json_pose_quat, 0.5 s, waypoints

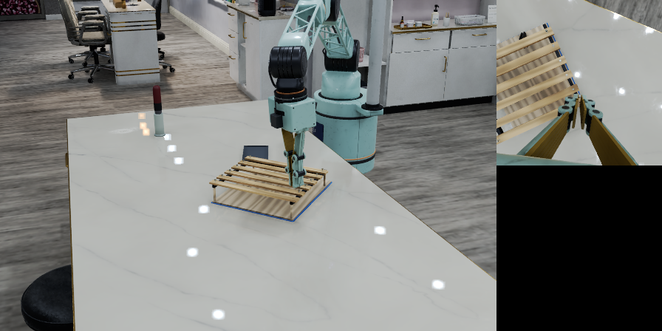R 570 884 125, -8 1 -100, -23 97 3, 5. Base. Camera 1115 2313 786, -25 -89 -38, -96 28 -1
{"arm": {"position": [0.570, 0.884, 0.125], "rotation": [0.038, 0.115, -0.993, -0.011], "gripper": 0.005}, "base": [0.000, 0.000, 0.000]}

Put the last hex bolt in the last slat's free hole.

{"arm": {"position": [0.566, 0.885, 0.119], "rotation": [0.050, 0.116, -0.992, -0.014], "gripper": 0.000}}
